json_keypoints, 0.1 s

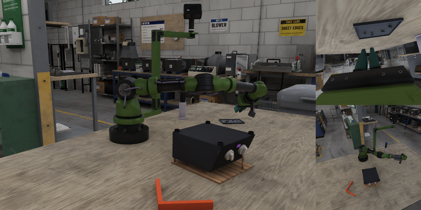R 248 553 69, -63 49 -60, -62 -79 0, 12. Camera 821 -804 378, -62 76 -20, 77 64 0
{"arm": {"points": [323.4, 493.7, 141.5, 257.7, 565.4, 69.3, 238.1, 540.3, 69.3]}}

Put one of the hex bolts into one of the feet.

{"arm": {"points": [323.0, 493.8, 132.2, 257.5, 565.6, 60.0, 237.8, 540.5, 60.0]}}
